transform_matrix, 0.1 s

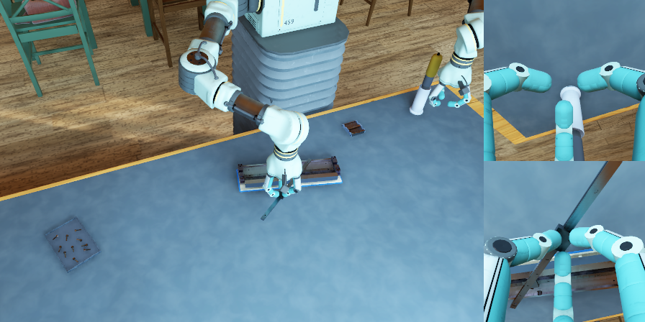R 579 -274 84, 0 0 -100, -82 -57 0, 15, tips 0 -12 145, 13 7 146, -17 8 146. L 480 331 140, 0 0 -100, 7 -100 0, 27, tips 0 22 132, 19 -11 132, -19 -11 132. Base. Camera 1215 -636 986, -63 24 -73, 36 93 0
right matrix: 0.574 -0.819 -0.001 0.579 -0.819 -0.574 -0.004 -0.274 0.003 0.003 -1.000 0.084; gripper: 0.015; thumb: 0.000 -0.012 0.145; index: 0.013 0.007 0.146; middle: -0.017 0.008 0.146
left matrix: 0.998 0.069 0.000 0.480 0.069 -0.998 -0.002 0.331 0.000 0.001 -1.000 0.140; gripper: 0.027; thumb: 0.000 0.022 0.132; index: 0.019 -0.011 0.132; middle: -0.019 -0.011 0.132
base: 0.000 0.000 0.000

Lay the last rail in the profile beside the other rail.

right matrix: 0.769 -0.639 -0.004 0.565 -0.639 -0.769 -0.004 -0.259 -0.001 0.005 -1.000 0.085; gripper: 0.000; thumb: 0.000 0.005 0.135; index: -0.011 -0.006 0.129; middle: 0.009 -0.005 0.129
left matrix: 0.998 0.069 0.000 0.480 0.069 -0.998 -0.001 0.331 0.000 0.001 -1.000 0.140; gripper: 0.028; middle: -0.019 -0.011 0.131
